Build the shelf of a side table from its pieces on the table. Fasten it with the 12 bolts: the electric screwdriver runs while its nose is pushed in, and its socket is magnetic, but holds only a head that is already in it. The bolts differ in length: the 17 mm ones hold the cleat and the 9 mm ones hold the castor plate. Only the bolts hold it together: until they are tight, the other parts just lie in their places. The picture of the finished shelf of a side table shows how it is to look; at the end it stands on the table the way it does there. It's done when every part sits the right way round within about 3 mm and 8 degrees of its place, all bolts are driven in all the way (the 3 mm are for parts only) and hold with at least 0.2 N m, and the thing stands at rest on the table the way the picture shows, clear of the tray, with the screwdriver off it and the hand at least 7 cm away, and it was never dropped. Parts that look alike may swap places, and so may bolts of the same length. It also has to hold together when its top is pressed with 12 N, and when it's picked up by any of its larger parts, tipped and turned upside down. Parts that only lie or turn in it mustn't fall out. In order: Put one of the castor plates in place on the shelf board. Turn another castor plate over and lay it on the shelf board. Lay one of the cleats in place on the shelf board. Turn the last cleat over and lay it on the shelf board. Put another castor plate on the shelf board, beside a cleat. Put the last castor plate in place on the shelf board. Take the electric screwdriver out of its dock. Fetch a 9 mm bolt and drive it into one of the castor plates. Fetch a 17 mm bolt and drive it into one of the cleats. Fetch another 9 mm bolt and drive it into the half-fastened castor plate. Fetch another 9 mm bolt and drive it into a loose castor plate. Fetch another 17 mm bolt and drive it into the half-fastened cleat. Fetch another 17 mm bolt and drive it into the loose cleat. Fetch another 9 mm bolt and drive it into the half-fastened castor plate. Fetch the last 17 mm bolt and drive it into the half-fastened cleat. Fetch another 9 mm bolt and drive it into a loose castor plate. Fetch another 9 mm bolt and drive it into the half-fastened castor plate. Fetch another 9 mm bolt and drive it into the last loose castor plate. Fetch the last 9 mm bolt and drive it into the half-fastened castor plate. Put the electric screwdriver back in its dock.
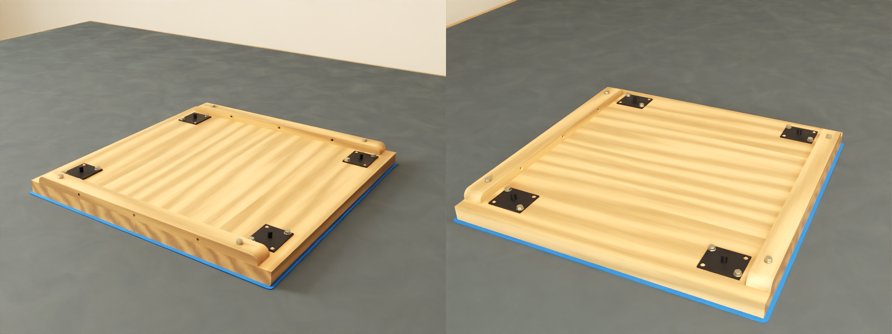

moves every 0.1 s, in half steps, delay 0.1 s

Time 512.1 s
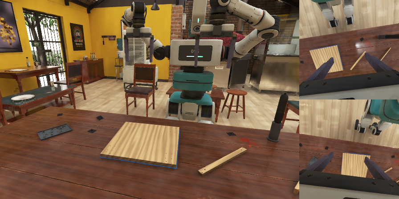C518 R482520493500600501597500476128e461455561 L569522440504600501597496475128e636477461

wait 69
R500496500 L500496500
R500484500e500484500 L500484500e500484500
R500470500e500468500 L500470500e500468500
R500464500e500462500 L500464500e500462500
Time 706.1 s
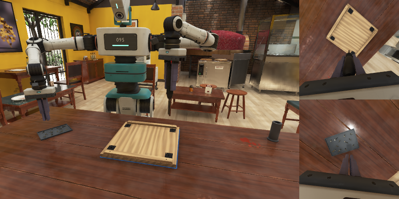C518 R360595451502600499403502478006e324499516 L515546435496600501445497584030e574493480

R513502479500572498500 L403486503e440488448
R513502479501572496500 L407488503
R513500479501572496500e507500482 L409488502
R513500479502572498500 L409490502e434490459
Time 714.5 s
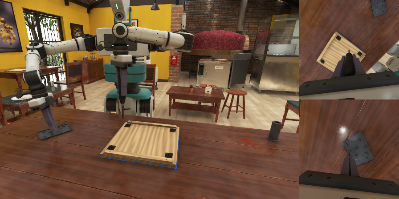C518 R374601436520598499486504599001e333507501 L464552435496600501446497584030e537494457

R560496497482438479500
R558492498480438477500
R560492497480438477500
R560492495476440478500
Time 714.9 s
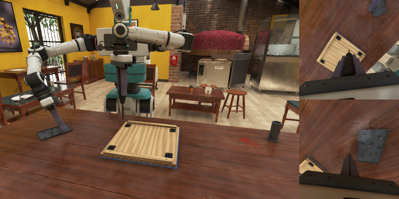C518 R389600434536593501443521580001e335512499 L464552435495600501446497584030e537494457

R558492496473442476500
R558492498471442475500
R558492498467442475500
R562492497465444476500
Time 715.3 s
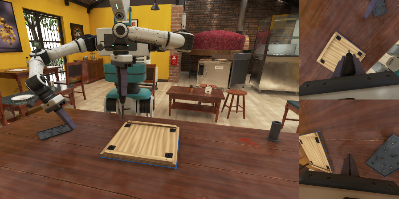C518 R404598432551586504421546541001e339517497 L464552435495600501446497584030e537494457

R560494497465448476500
R558494498463448474500
R558492498459450475500
R558492498457452473500
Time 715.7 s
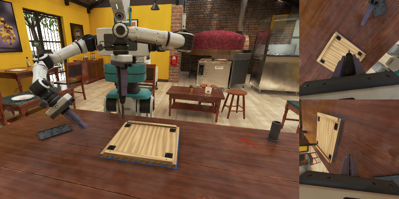C518 R420595431565576507425565492001e344523495 L464552435495600501446497584030e537494457

R558492498455454474500
R558492498455456474500
R558490498452458472500
R558490498450460472500
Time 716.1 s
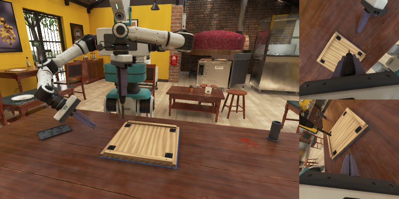C518 R434592432577564508450568446001e350531494 L464552435495600501446497584030e537494457

R557490498448464473500
R554490496448466473500
R554490496446468473500
R558490498446470471500
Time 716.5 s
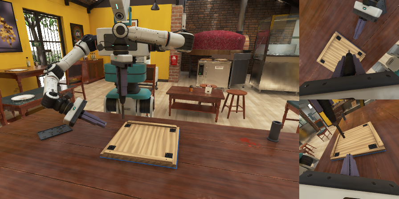C518 R447588433586549510484547413001e358538493 L464552435496600501446497584030e537494457

R558492498449474475500
R555494500455478478500
R551494499467484484500
R545498500478490490500
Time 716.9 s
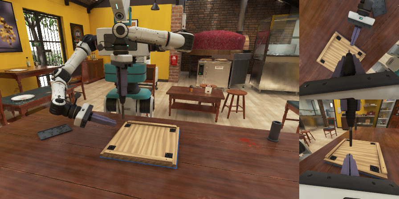C518 R459586434593535513509511401001e368544492 L464552435496600501446497584030e537494457

R533500502487496494500
R519500503
R511498502500500500500
hold
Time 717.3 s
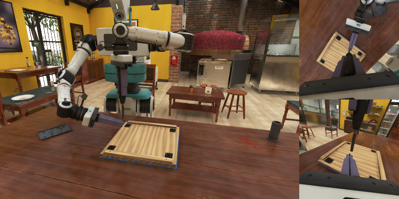C518 R466586435594532513514499401001e373545491 L464552435495600501446497584030e537494457

hold
hold
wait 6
L500502502
L501510506
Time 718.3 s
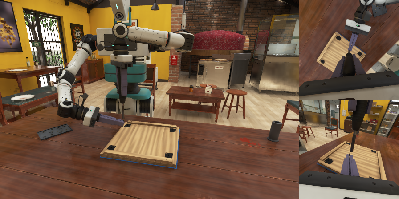C518 R467585435594532513514500401001e374545491 L464552435495600501446497584030e537494457

L501514508
R500498500 L501510506
L500506502
hold
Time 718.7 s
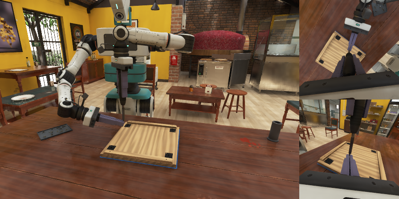C518 R467585435594532514514500401001e374545491 L464555436495600501446497584030e538496457

hold
R500500500 L498498502
hold
hold
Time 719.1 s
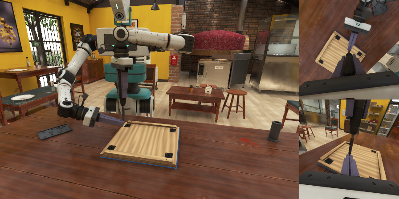C518 R467585435594532514514500401001e374545491 L464555436495600501446497584030e538496457

L500498500
hold
L498500500
hold
hold
L500500500
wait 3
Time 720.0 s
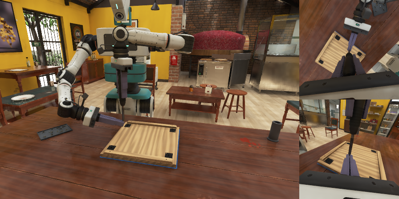C518 R467586435594532513514500401001e374545491 L464556436496600501446497584030e537496457

L500502500
L500504500
hold
R500496500
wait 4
L498502500
L498500498
